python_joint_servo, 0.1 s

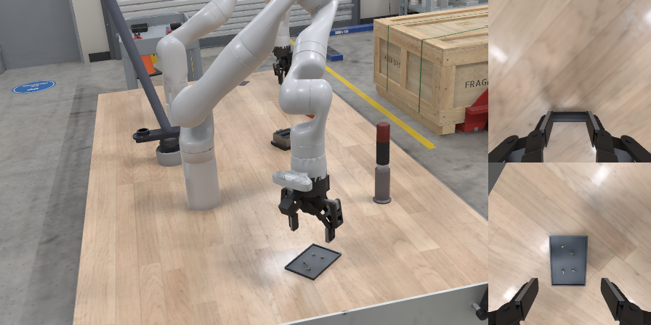R joints -20 49 68 112 -55 59 -28, 259 -694 82, 0 0 -100, -62 78 0, 85. L joints -9 61 49 76 -47 63 -72, 552 647 31, 0 0 -100, 70 72 0, 48. Camera -45 -1741 753, 14 90 -41, 98 -20 -9
right.servo_j([-0.343, 0.858, 1.181, 1.959, -0.956, 1.030, -0.488])
right.gripper.move(0.085)
left.servo_j([-0.163, 1.068, 0.849, 1.335, -0.826, 1.102, -1.249])
left.gripper.move(0.048)

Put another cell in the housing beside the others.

left.servo_j([-0.160, 1.059, 0.852, 1.336, -0.821, 1.109, -1.253])
left.gripper.move(0.043)
